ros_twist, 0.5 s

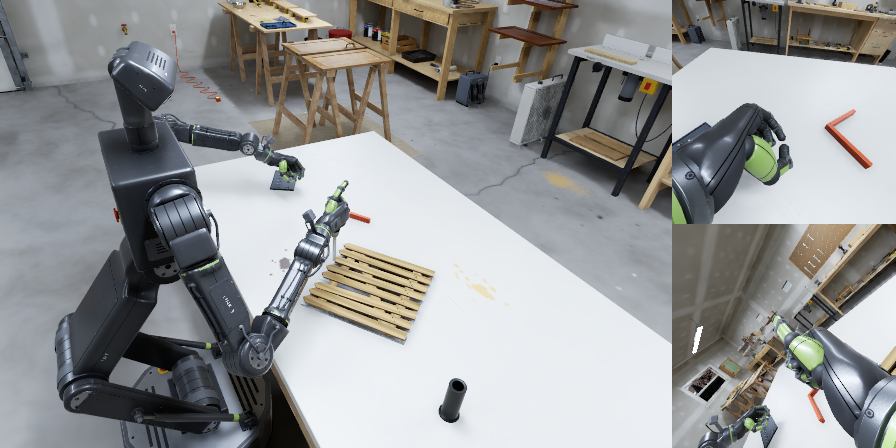R 469 -58 259, 22 97 9, 96 -23 15, 0, tips 68 93 79, 22 38 70, 6 32 59, -11 29 57, -27 38 69. L 536 296 91, 20 -63 -75, -95 -32 1, 0, tips 17 -37 106, 18 -58 108, 7 -43 74, -10 -40 66, -22 -39 59. Base. Camera -56 -1004 942, 41 70 -59, 88 -48 4

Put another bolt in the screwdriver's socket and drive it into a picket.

right_twist: {linear: {x: -0.007, y: -0.012, z: -0.030}, angular: {x: 0.04, y: 0.01, z: -0.06}}
right_gripper: {position: 0.000}
right_thumb: {thumb_x: 0.000, thumb_y: 0.000, thumb_z: 0.000}
right_index: {index_x: 0.000, index_y: 0.000, index_z: 0.000}
right_middle: {middle_x: 0.000, middle_y: 0.000, middle_z: 0.000}
right_ring: {ring_x: 0.000, ring_y: 0.000, ring_z: 0.000}
right_little: {little_x: 0.000, little_y: 0.000, little_z: 0.000}
left_twist: {linear: {x: -0.002, y: 0.101, z: -0.062}, angular: {x: 0.51, y: 0.31, z: 0.41}}
left_gripper: {position: 0.000}
left_thumb: {thumb_x: 0.000, thumb_y: 0.000, thumb_z: 0.000}
left_index: {index_x: 0.000, index_y: 0.000, index_z: 0.000}
left_middle: {middle_x: 0.000, middle_y: 0.000, middle_z: 0.000}
left_ring: {ring_x: 0.000, ring_y: 0.000, ring_z: 0.000}
left_little: {little_x: 0.000, little_y: 0.000, little_z: 0.000}
cmd_vel: {linear: {x: 0.000, y: 0.000}, angular: {z: 0.000}}
